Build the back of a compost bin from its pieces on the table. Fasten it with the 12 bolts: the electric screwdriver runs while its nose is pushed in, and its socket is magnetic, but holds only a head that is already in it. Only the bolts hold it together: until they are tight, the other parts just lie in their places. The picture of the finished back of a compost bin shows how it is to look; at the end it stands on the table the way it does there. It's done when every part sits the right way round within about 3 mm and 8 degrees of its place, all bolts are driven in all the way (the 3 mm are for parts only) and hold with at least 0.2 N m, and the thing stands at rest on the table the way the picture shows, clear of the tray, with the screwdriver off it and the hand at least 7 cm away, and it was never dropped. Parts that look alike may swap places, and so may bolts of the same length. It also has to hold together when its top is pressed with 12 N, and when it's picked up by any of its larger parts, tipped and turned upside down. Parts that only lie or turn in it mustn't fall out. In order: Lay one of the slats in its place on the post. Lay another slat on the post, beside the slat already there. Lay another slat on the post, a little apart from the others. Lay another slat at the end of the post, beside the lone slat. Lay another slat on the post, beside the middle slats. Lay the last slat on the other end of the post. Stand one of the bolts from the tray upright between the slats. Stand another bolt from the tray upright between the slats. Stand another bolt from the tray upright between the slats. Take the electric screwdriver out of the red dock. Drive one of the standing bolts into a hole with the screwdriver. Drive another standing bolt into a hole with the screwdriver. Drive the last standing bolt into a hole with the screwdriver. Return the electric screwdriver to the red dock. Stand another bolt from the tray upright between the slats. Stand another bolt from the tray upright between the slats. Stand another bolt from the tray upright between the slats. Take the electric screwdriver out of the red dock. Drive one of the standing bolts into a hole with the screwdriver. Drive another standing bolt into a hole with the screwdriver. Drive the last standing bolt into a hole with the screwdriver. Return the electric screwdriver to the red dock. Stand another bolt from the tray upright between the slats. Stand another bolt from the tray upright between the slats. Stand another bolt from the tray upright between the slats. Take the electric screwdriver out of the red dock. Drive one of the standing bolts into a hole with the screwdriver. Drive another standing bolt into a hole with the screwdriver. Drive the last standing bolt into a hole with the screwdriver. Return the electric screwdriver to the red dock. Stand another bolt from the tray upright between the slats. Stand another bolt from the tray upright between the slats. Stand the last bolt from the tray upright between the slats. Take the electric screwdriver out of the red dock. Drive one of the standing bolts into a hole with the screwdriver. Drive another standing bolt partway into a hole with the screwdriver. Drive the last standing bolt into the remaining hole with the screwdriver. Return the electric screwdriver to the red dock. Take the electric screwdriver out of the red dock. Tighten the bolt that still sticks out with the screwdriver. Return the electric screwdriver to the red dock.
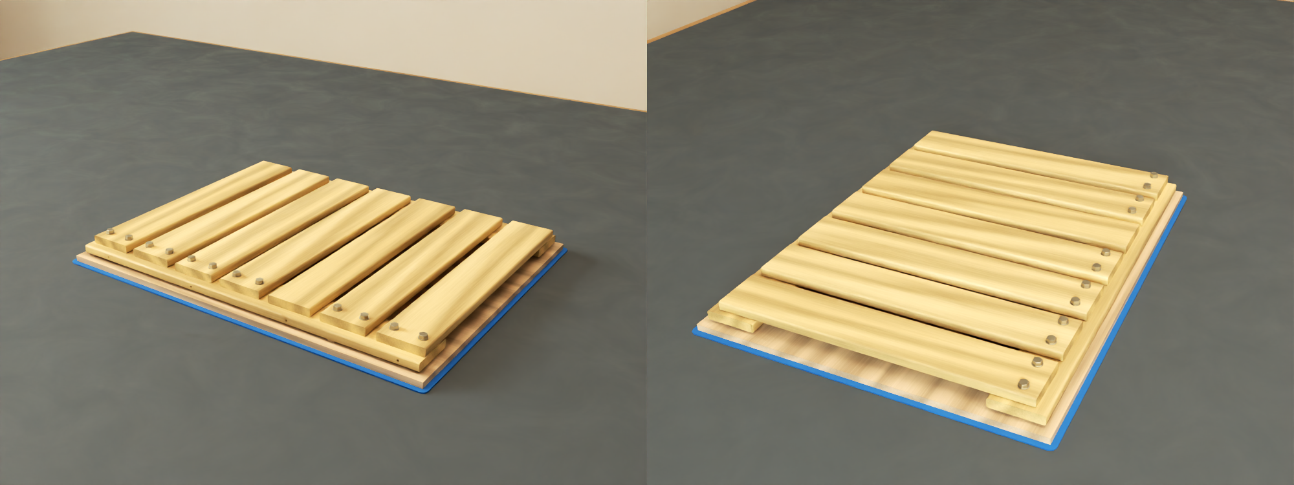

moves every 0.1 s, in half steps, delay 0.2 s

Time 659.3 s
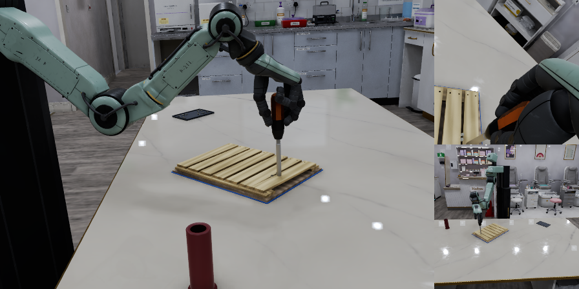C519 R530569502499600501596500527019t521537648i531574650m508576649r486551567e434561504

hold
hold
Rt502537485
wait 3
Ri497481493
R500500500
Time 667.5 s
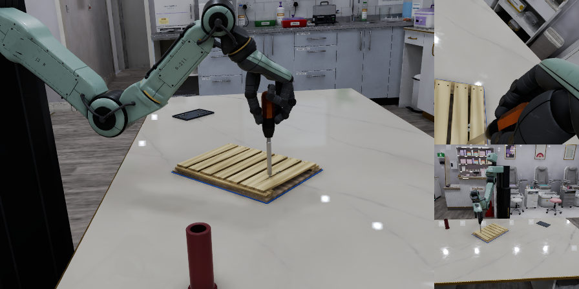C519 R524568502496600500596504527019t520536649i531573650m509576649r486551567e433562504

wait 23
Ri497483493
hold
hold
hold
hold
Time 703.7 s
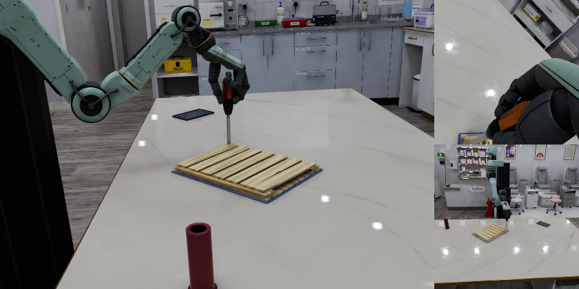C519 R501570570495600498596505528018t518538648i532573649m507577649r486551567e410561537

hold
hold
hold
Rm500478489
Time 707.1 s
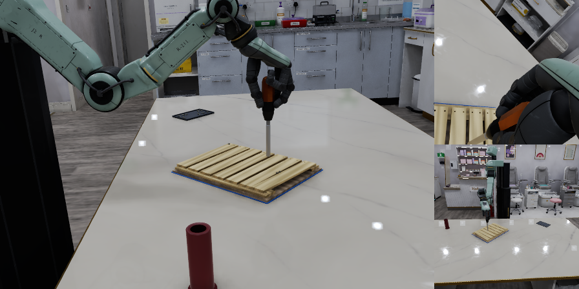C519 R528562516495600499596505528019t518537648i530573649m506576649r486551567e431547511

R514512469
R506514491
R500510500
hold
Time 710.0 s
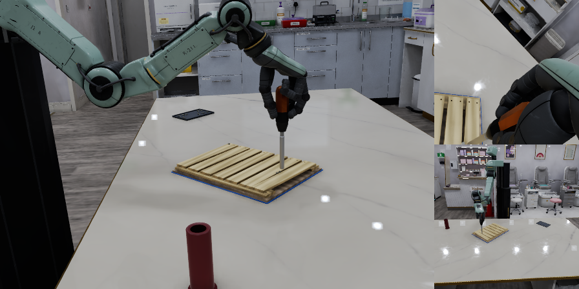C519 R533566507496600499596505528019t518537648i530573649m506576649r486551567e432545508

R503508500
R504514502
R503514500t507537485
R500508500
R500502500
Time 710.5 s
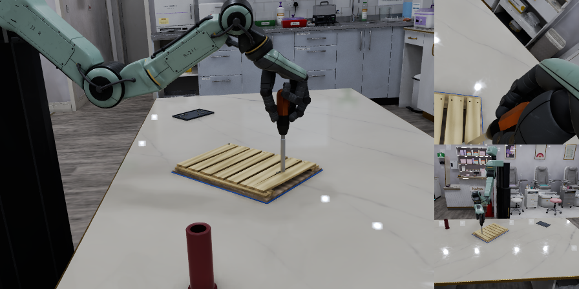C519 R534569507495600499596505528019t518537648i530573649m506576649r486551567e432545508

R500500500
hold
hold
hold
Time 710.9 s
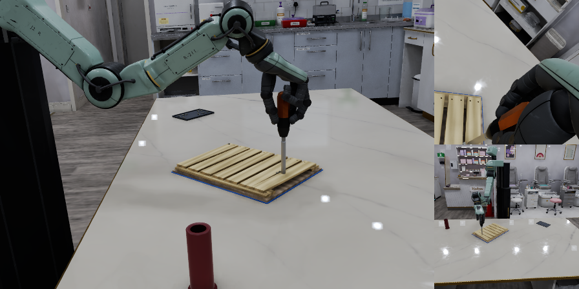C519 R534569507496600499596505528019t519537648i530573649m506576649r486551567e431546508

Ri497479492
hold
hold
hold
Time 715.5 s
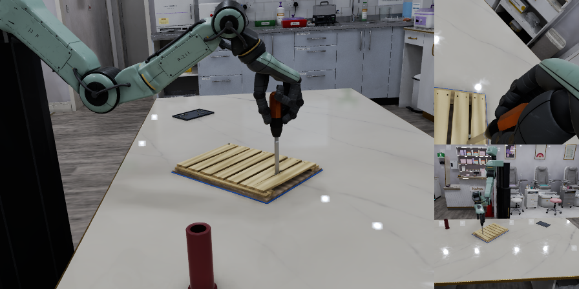C519 R529569507496600499596504528019t519536648i531573649m509576649r486551567e428549508

R487498490
R490496490
R494494492
R495492494
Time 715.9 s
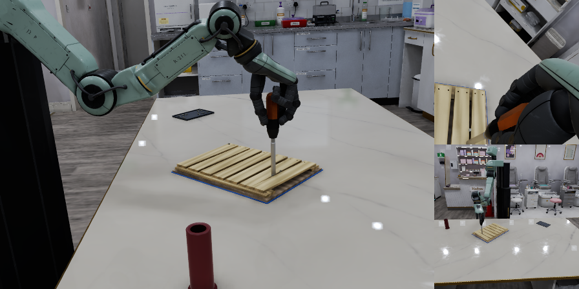C519 R527569504496600499596504528019t520536648i531573649m509576649r486551567e427550507

R498484494
R500476493
R500470490
R500470487
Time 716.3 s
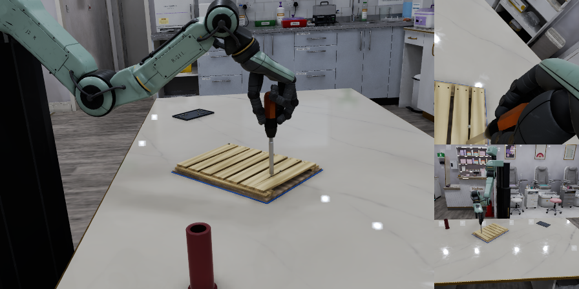C519 R526567503496600499596504528019t520536648i531573649m509576649r486551567e427549506

R503478490
R500490497
hold
hold
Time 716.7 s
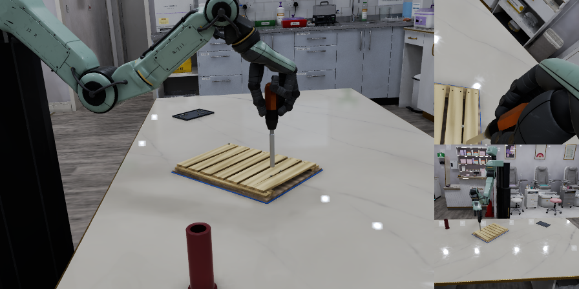C519 R526562501496600499596504528019t520536649i531573649m509576649r486551567e429547504

hold
hold
hold
Ri496480492
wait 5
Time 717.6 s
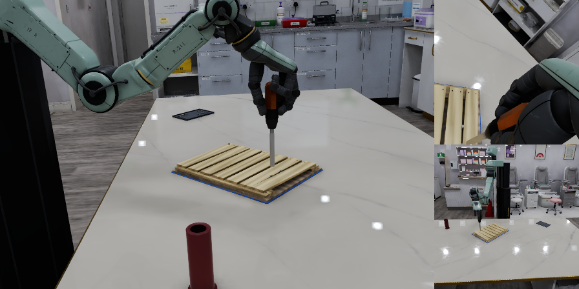C519 R526562501496600499596505528019t520536649i531573649m509576649r486551567e429547505

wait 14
R500500500
R507512500
R514524502
R514526505
R510522503
R506516501
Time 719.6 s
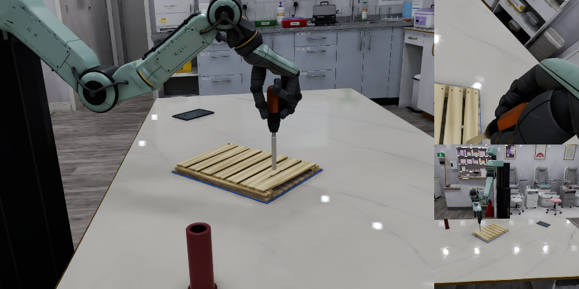C519 R528566501495600499596505528019t520536649i531573649m509576649r486551567e429547505

R500508500
R499504498
hold
hold
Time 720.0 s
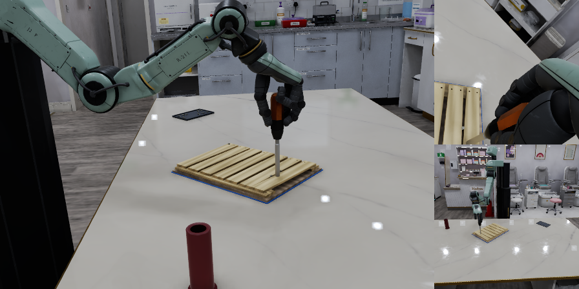C519 R529569501495600499596505528019t520536649i531573649m509576649r486551567e429548505

hold
hold
Rm498480490
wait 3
Ri496480492m499480490
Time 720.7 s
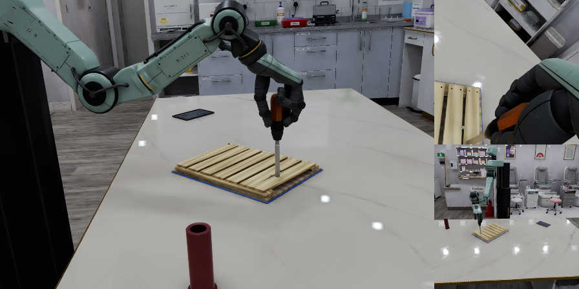C519 R530569501496600499596505528019t520536649i531573649m508576649r486551567e429548505

hold
hold
Rm500480490
Ri497480492
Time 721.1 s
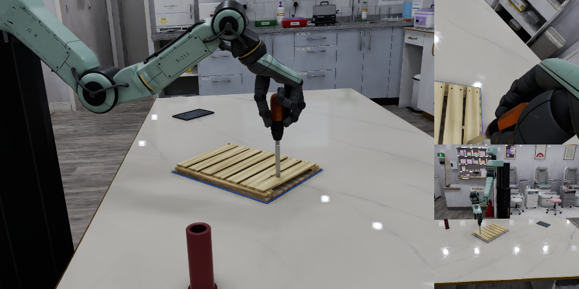C519 R530569501496600499596505528019t520536649i530573649m507576649r486551567e429548505

hold
hold
R498500501m499480491
R498502501
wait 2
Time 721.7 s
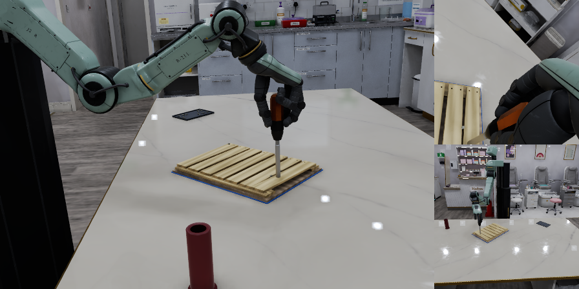C519 R529569501496600499596504528019t521536649i531573649m508576649r486551567e429548505

hold
Rt504539484
hold
hold
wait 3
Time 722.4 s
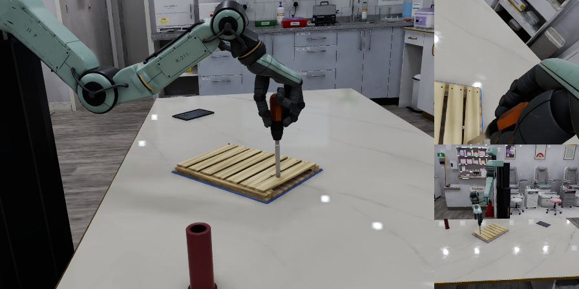C519 R529569501496600499596504528019t521536649i531573649m508576649r486551567e429548505

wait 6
Rt503539484
hold
hold
hold
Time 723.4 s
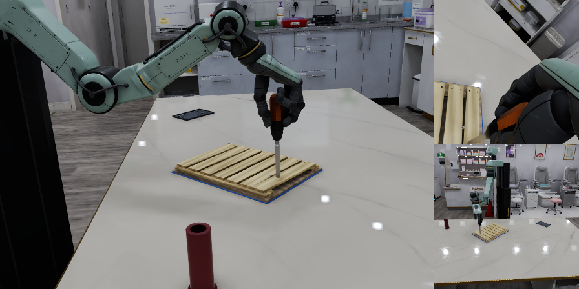C519 R529569501496600499596504528019t521536649i531573649m508576649r486551567e429548505

hold
hold
hold
hold
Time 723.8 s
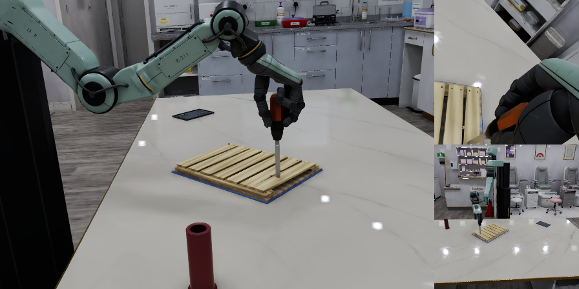C519 R529569501496600499596504528019t520536649i531573649m508576649r486551567e429548505

R496500505
R493498508
R493496508
R492496506
R489496506
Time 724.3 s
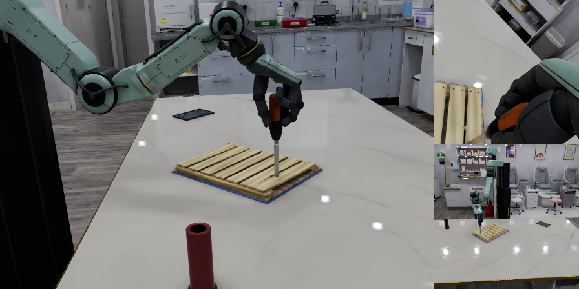C519 R528569502496600499596504528019t519536648i531573649m509577649r486551567e428549506

R490496503t506538484
R490498497
R492496493
R496492495
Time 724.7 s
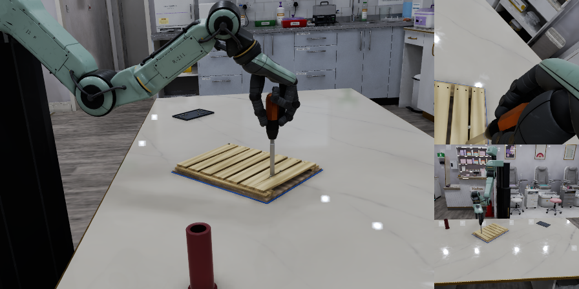C519 R526569503496600499596504528019t519536648i531573649m509577649r486551567e426550506

R499484496
R499478496
R500474493
R503472488
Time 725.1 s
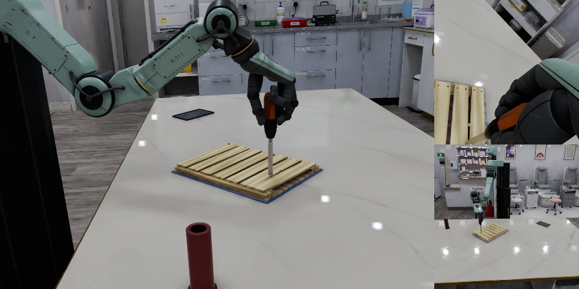C519 R526567502496600499596504528019t520536648i531573649m509576649r486551567e427549506

R503474488
R501486494
hold
hold
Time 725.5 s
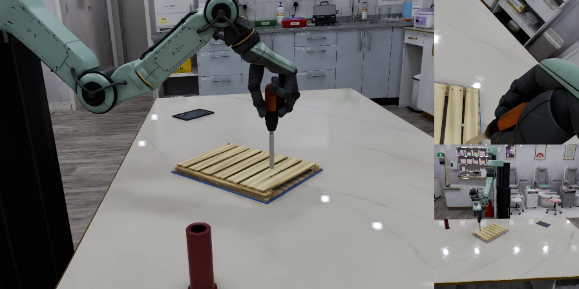C519 R526562500496600499596504528019t520536648i531573649m509576649r486551567e429547504

hold
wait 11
Rm499479490
hold
hold
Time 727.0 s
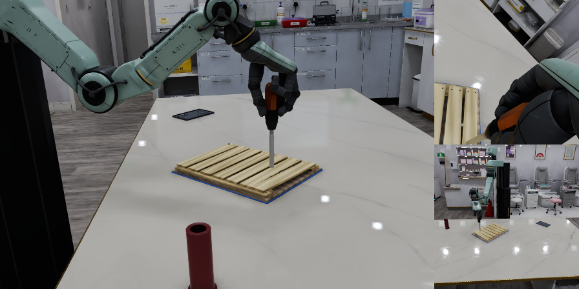C519 R526562500496600499596505528019t520536648i531573649m509576649r486551567e429547504

Rm498480490
Rt504539483
hold
hold
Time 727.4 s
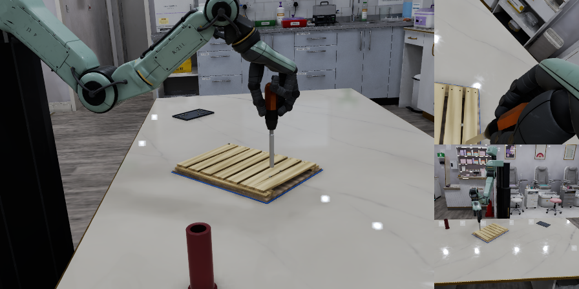C519 R526562500496600499596505528019t521536649i531573649m509576649r486551567e429547504

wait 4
Ri496481492
R495508504
R493518508
R493518508
R496512505
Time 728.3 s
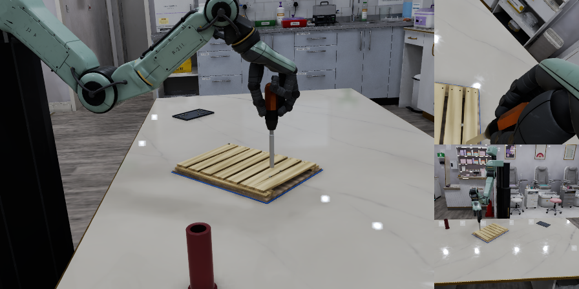C519 R526564501496600499596504528019t521536648i531573649m509576649r486551567e428548505

R497508502
R498508501
R500504500i496481493
hold
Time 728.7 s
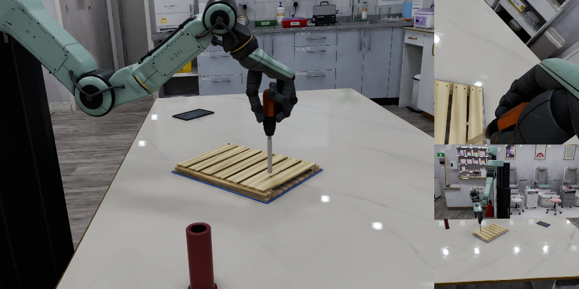C519 R525567502496600499596505528019t521536648i531573649m509576649r486551567e426550505

hold
hold
R497500500
hold
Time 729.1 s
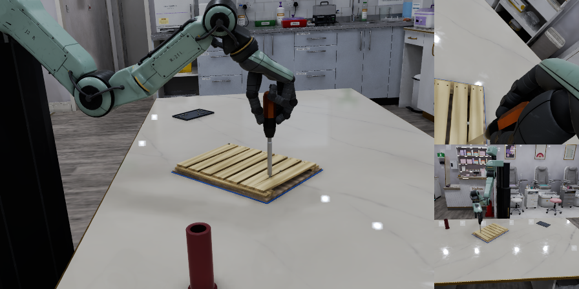C519 R525568502496600499596505528020t521536648i530574650m509576649r486551567e426550505

Rt502538483
hold
R500498500t502538484
hold
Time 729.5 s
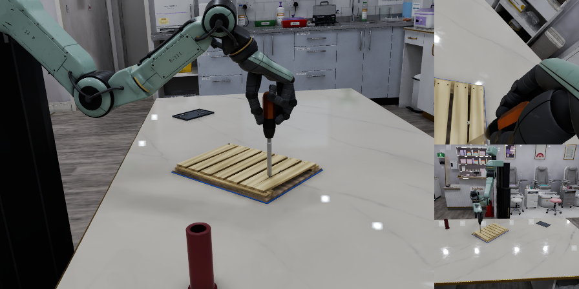C519 R525568501496600499596504528020t521536648i530574650m509576649r486551567e426550505

hold
hold
Ri498481493
hold
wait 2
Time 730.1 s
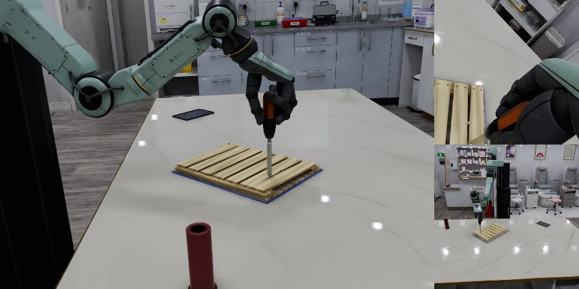C519 R525568501496600499596505528020t521537648i530574650m509576649r486551567e426550505

hold
hold
Rt501538484
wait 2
Rm498479490
